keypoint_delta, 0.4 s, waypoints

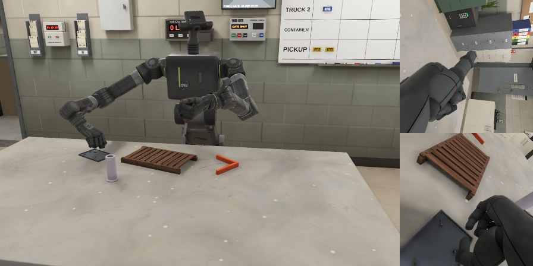R -486 573 1517, 9 100 3, 92 -7 -40, 5, tips 18 32 106, 18 62 108, 6 44 74, -10 40 66, -21 39 60. L -99 278 1250, -96 -30 3, 18 -50 85, 0, tips 68 -94 80, 22 -40 71, 5 -34 63, -12 -32 62, -28 -42 72. Base. Camera 618, 0 31 95, 100 1 0

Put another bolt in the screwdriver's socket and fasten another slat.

R469500506474500492485504496t500500501i500500500m500500500r500500499l500501499 L517488460499499473502503475t497499500i500498495m500496495r500497496l500500499 B500500500
